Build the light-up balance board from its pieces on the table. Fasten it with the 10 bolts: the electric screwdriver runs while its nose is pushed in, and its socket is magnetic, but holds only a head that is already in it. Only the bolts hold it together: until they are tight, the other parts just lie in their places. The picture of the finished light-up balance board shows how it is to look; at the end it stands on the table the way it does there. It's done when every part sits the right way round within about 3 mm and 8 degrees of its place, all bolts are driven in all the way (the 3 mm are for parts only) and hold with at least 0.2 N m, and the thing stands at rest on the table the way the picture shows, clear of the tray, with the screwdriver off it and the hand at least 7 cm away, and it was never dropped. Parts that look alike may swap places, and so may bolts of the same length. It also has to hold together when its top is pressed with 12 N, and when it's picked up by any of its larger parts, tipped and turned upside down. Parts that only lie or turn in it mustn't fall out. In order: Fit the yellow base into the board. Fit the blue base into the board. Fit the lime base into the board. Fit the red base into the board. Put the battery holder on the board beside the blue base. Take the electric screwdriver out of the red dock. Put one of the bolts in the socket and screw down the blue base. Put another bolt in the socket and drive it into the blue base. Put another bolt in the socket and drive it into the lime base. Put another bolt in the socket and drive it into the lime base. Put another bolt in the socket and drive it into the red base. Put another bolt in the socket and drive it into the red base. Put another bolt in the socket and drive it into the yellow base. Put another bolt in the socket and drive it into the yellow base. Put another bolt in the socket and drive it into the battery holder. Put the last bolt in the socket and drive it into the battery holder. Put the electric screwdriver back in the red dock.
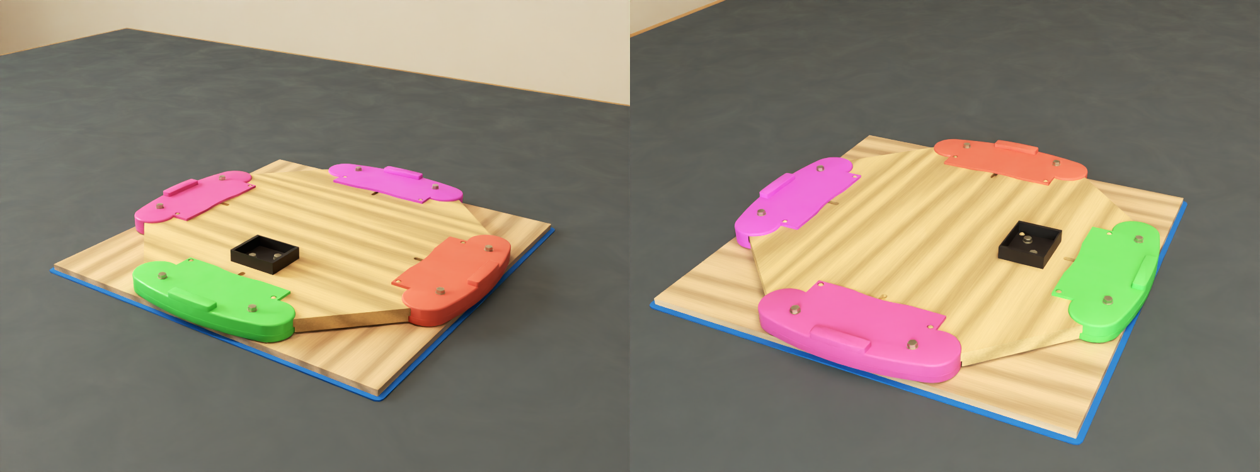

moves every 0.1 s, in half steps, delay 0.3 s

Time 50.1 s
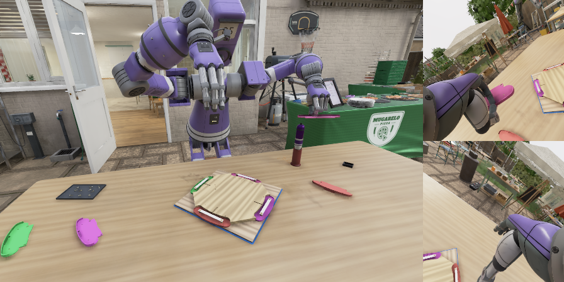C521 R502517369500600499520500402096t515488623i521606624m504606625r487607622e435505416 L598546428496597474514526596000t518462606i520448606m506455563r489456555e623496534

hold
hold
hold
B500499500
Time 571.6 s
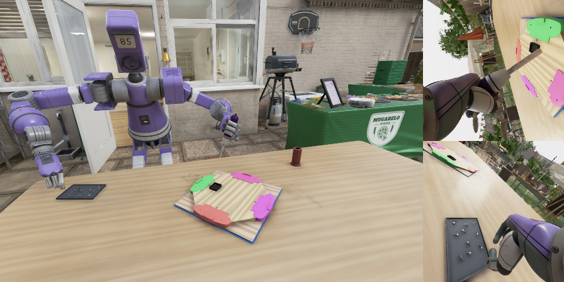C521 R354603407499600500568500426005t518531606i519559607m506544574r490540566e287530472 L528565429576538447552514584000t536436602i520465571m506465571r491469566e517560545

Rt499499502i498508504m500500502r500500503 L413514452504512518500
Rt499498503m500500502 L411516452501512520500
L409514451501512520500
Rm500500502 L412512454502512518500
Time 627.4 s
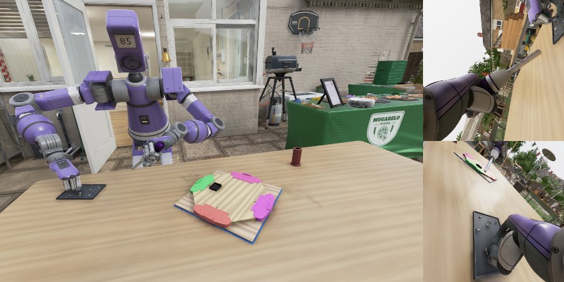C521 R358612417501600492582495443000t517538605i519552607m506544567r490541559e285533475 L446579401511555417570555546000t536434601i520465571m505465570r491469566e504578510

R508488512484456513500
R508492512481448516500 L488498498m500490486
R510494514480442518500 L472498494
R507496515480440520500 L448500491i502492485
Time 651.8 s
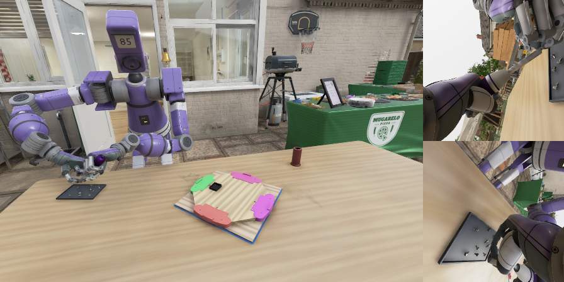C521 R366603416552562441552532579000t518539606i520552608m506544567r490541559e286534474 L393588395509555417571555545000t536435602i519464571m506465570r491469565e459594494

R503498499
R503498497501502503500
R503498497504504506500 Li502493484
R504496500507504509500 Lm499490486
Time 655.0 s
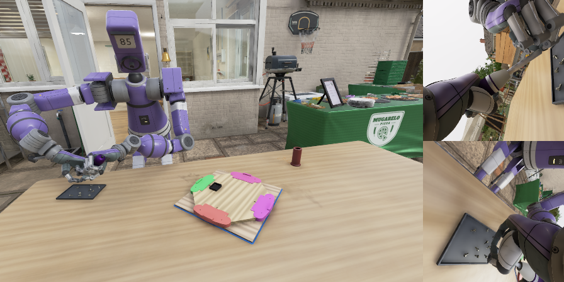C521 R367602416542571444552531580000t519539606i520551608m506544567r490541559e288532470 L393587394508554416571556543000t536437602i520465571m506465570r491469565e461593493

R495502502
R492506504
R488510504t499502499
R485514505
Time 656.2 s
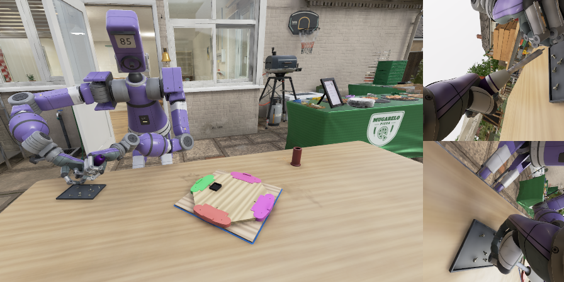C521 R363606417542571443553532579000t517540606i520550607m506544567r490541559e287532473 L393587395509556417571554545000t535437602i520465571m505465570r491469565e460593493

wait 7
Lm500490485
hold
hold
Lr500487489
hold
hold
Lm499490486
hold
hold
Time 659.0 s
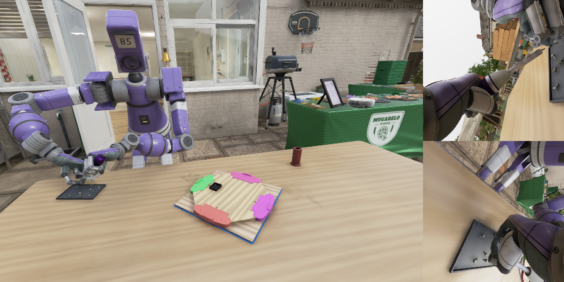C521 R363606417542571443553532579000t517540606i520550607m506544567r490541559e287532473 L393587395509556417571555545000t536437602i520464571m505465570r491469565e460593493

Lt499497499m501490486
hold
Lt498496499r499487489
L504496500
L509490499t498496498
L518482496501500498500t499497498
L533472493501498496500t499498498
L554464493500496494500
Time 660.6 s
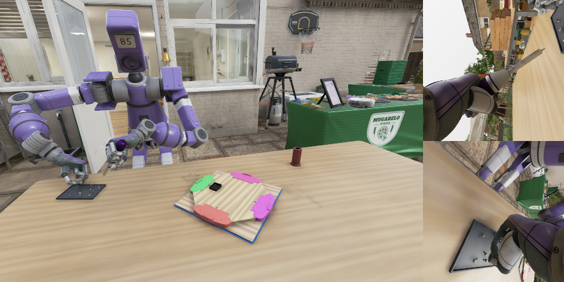C521 R363606417542571443553532579000t517540606i520550607m506544567r490541559e287532473 L424572394528548417578539549000t535437602i520464571m506465570r491469565e484584490

L599482505496490475500
L601480504495490473500m499490486e566458529
L603482504495490473500
L605484505495488473500
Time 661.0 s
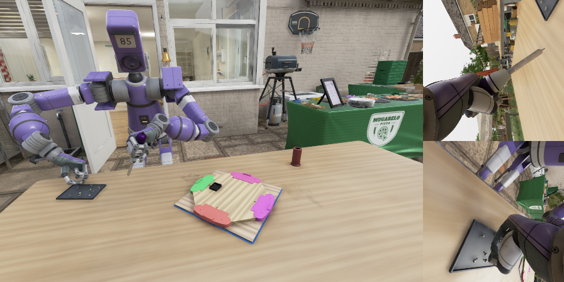C521 R363606417542571443553532579000t517540606i520550607m506544567r490541559e287532473 L443568395540540418581527552000t536437602i520464571m506465570r491469565e495578493

L606490508497488473500
L606494508496488471500e551456547
L604498507496490471500
L598504507496490475500m500490486
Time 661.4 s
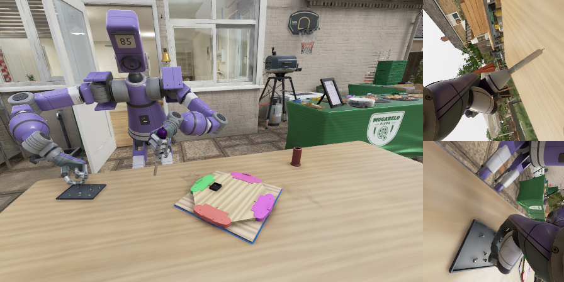C521 R363606417542571443553532579000t517540606i520550607m506544567r490541559e287532473 L468564397554526420580511558000t536437602i520464571m505465570r491469565e510568503

L586510504497492480500
L567516504497492484500
L535522503499496491500
L515522501
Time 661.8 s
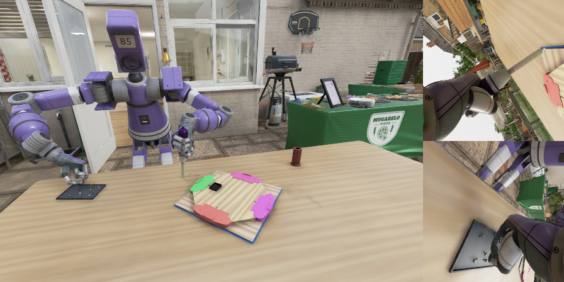C521 R363606417542571443553532579000t517540606i520550607m506544567r490541559e287532473 L488564398563512424577498564000t536437602i520464571m505465570r491469565e517560512

L504516500
L500510500
hold
L498502499m501490486
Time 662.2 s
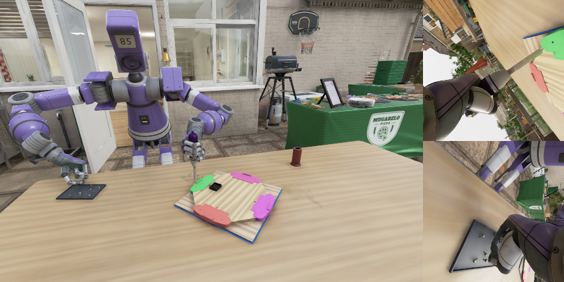C521 R363606417542571443553532579000t517540606i520550607m506544567r490541559e287532473 L494569399565509424576495565000t536437602i520464571m505465570r491469565e517561515

hold
hold
L499500502
Lr499487490
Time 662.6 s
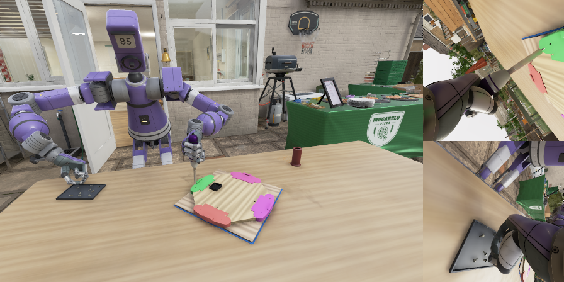C521 R363606417542571443553532579000t517540606i520550607m506544567r490541559e287532473 L493570399565509425576495565000t536437602i520464571m506465570r491469565e517562515

Lm500490486
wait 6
Li501492485
hold
Lm499490486
hold
hold
hold
hold
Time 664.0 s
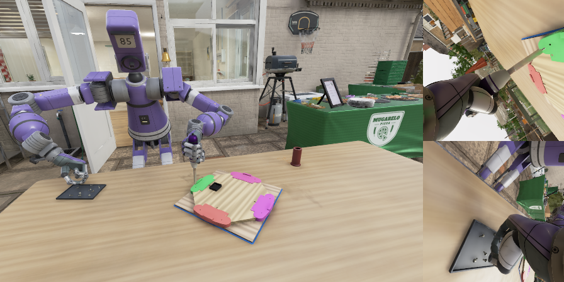C521 R363606417542571443553532579000t517540606i520550607m506544567r490541559e287532473 L493570399565509425576495565000t536437602i520464571m505465570r491469565e517562515

Lm500490486
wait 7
Lm501490486
hold
hold
L499502502
L499506502
L499508502i502492485m500490486
L499508502
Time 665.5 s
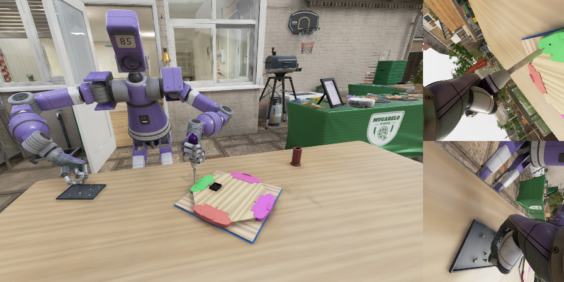C521 R363606417542571443553532579000t517540606i520550607m506544567r490541559e287532473 L493570399565509425576495565000t536437602i520464571m506465570r491469565e517562515

L499506502
L499504502
L500504500
L500504500
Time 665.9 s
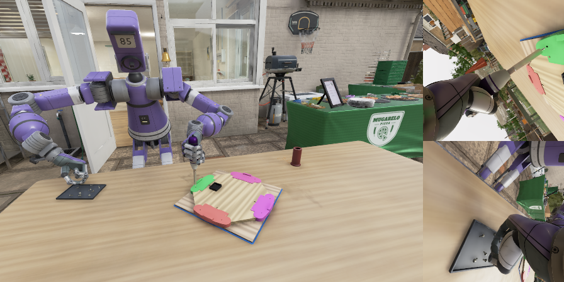C521 R363606417542571443553532579000t517540606i520550607m506544567r490541559e287532473 L493572399565509425576495565000t536437602i520464571m506465570r491469565e516563516

L500504500
L500504500
L500504500
L500506500
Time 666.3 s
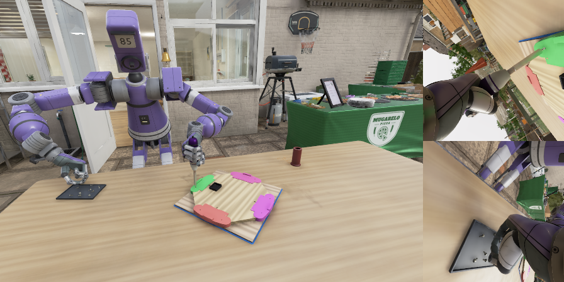C521 R363606417542571443553532579000t517540606i520550607m506544567r490541559e287532473 L493573399565509425576495565000t536437602i520464571m506465570r491469565e516564516

hold
Lm499490486
hold
hold
Lm500490486r498488489
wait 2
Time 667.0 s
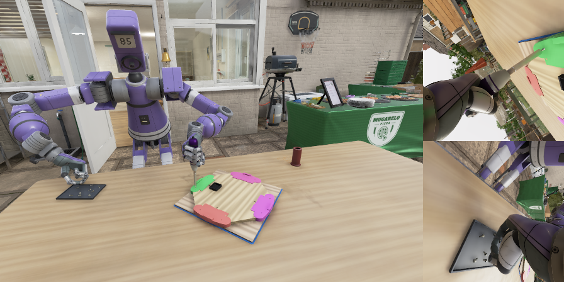C521 R363606418542571443553532579000t517540606i520550607m506544567r490541559e287532473 L493573399565509425576496565000t536437602i520464571m506465570r491469565e516564516

hold
Lr499487490
hold
hold
hold
Lm501490486
hold
Li501492485r500487490
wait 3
L500500500m500490486
L501494498
L499492497
hold
Lr498488489
L499500502
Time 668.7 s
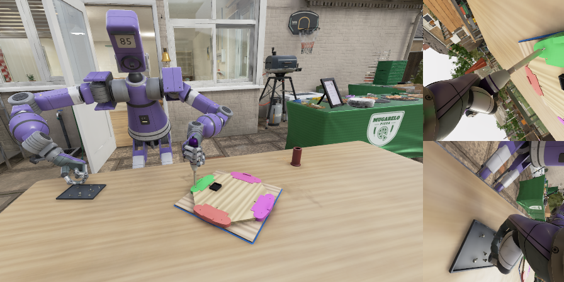C521 R363606417542571443553532579000t517540606i520550607m506544567r490541559e287532473 L493572399565509425576495565000t536437602i520464571m506465570r491469565e516563515

L499502502
L500504500
L500504500
L500504500r499487490
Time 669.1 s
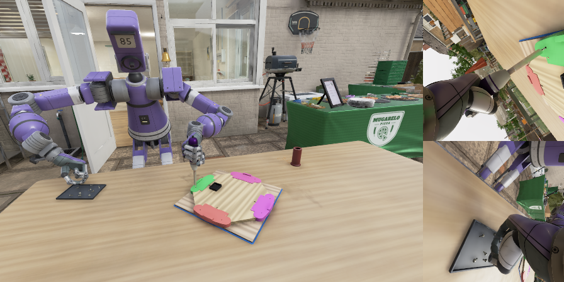C521 R363606417542571443553532579000t517540606i520550607m506544567r490541559e287532473 L493572399565509425576495565000t536437602i520464571m506465570r491469564e516563515

hold
L500502500
hold
hold
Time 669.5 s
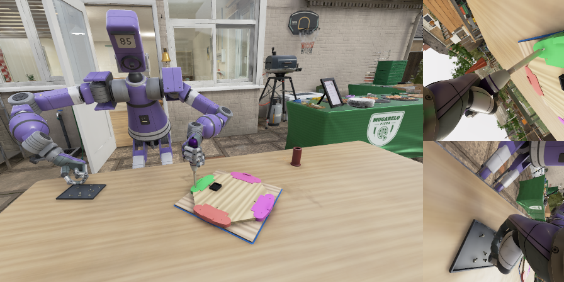C521 R363606417542571443553532579000t517540606i520550607m506544567r490541559e287532473 L493573399565509425576495565000t536437602i520464571m506465570r491469565e516564516

hold
hold
Li502492485
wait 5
Lm499490486
hold
hold
Lm500490486
hold
hold
hold
hold
L500506500
L500512500
L499518502
L499520502
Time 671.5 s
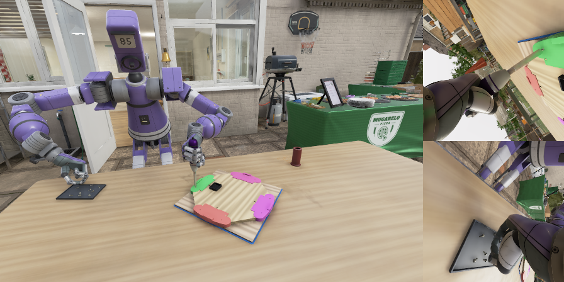C521 R363606417542571443553532579000t517540606i520550607m506544567r490541559e287532473 L493574399565509425576495565000t536437602i520464571m505465570r491469565e515564516

hold
hold
Lm501490486
hold
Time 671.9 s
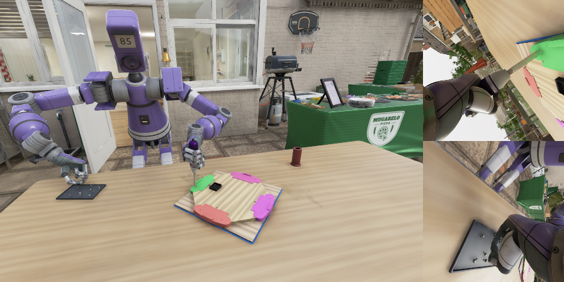C521 R363606418542571443553532579000t517540606i520550607m506544567r490541559e287532473 L493575399565509425576496565000t536437602i520464571m505465570r491469565e515565516

hold
hold
Li501492486e489520507
Lr500487490
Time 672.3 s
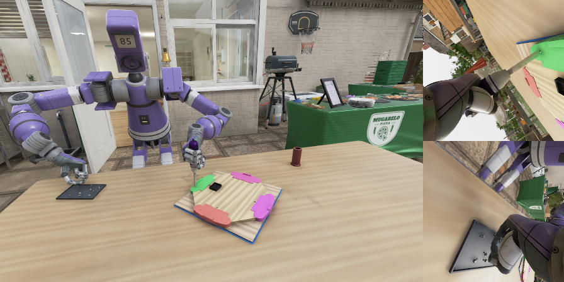C521 R363606418542571443553532579000t517540606i520550607m506544567r490541559e287532473 L493575399565510425576496565000t536437602i520464571m506465570r491469565e515565516

L497510501
L498508499
hold
Lm500490486
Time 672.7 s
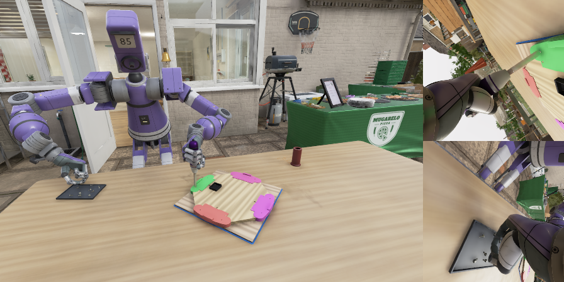C521 R363606418542571443553532579000t517540606i520550607m506544567r490541559e287532473 L493575399565510425576496565000t536437602i519464571m506465570r491469565e514567516

Lr499487490
hold
hold
hold
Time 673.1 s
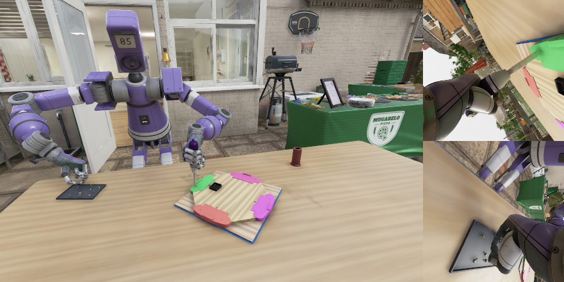C521 R363606418542571443553532579000t517540606i520550607m506544567r490541559e287532473 L493575399565510425576496565000t536437602i519464571m506465570r491469565e514567516

hold
Li502492486
hold
Lr498487490
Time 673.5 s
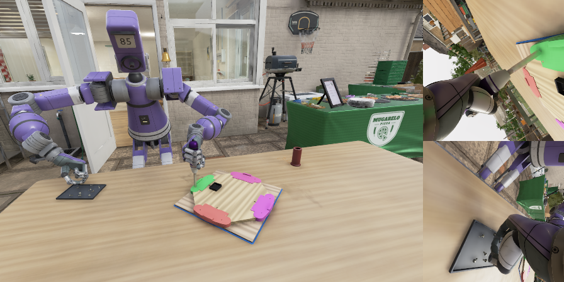C521 R363606418542571443553532579000t517540606i520550607m506544567r490541559e287532473 L493575399565510425576496565000t536437602i519464571m505465570r491469565e514567516

hold
hold
hold
hold
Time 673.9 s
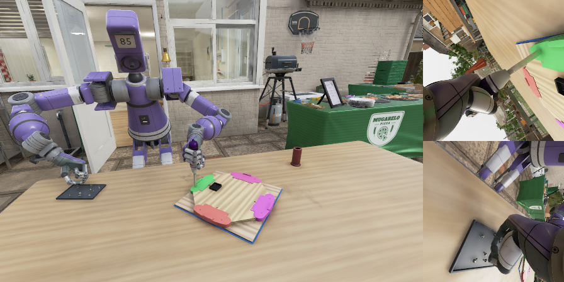C521 R363606418542571443553532579000t517540606i520550607m506544567r490541559e287532473 L493575399565510425576496565000t536437602i520464571m505465570r491469565e514567516

hold
hold
hold
hold
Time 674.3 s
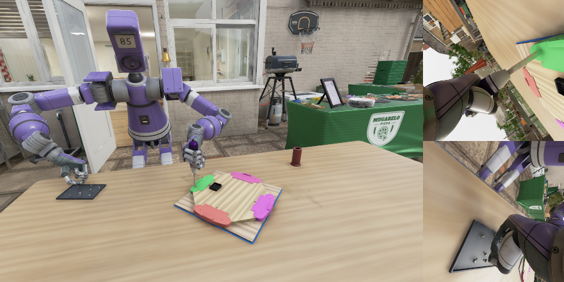C521 R363606418542571443553532579000t517540606i520550607m506544567r490541559e287532473 L493575399565509425576496565000t536437602i520464571m505465570r491469565e514567516

hold
L499508502
Li502492485r499488489
hold
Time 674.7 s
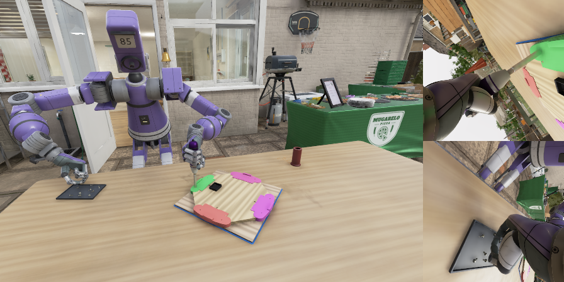C521 R363606418542571443553532579000t517540606i520550607m506544567r490541559e287532473 L493575399565509425576496565000t536437602i520464571m505465570r491469565e514567516

hold
L498508499
hold
hold
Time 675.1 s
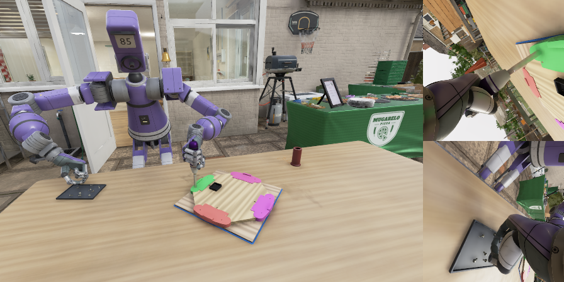C521 R363606418542571443553532579000t517540606i520550607m506544567r490541559e287532473 L493576399565509425576496565000t536437602i520465571m505466570r491469564e514567516

hold
hold
Lr500487490
hold
Li501492486r499487491
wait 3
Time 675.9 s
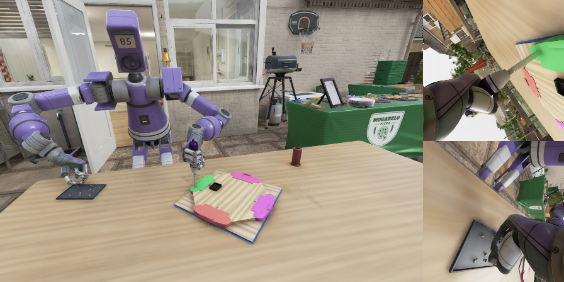C521 R363606418542571443553532579000t517540606i520550607m506544567r490541559e287532473 L493576399565509425576495565000t536437602i520465571m505466570r491469564e514567516

hold
hold
Li502492486m500489487
hold
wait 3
